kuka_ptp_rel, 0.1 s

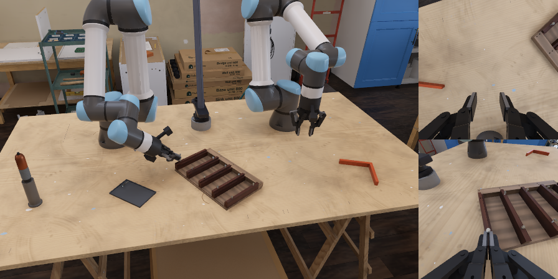R joints -10 0 144 114 47 50, 338 -169 829, -24 73 -64, 95 31 0, 2. L joints -8 -15 126 112 89 -23, 430 330 951, 0 0 -100, -26 -97 0, 40. Camera 1469 -268 1615, -83 18 -53, 20 98 1

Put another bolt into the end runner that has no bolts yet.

R: PTP_REL {A1 0.00, A2 0.23, A3 0.08, A4 0.31, A5 0.00, A6 0.00}
R: GRIP(0.0)
